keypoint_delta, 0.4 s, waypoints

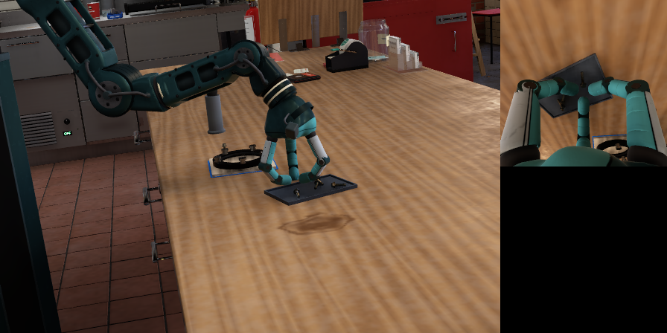R 40 409 1337, 0 100 0, -87 0 50, 18, tips 0 -17 136, 15 9 136, -15 8 137. Base. Camera 1194, -3 27 96, 99 11 0

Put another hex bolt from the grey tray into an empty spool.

R501527499504501498496501503i500500500m500500500 B500500500
